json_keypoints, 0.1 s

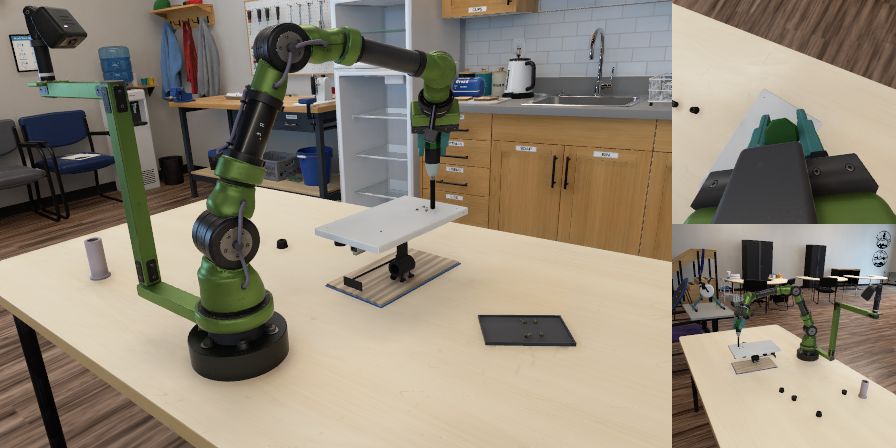R 519 -76 1035, 50 36 -79, 58 -81 0, 36. Camera -481 -666 1258, 71 63 -32, 65 -76 -6
{"arm": {"points": [458.8, -118.9, 1129.9, 502.7, -53.4, 1035.2, 535.4, -98.9, 1035.4]}}

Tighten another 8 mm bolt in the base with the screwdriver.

{"arm": {"points": [458.8, -118.4, 1124.3, 506.3, -56.8, 1030.1, 533.2, -94.2, 1030.4]}}
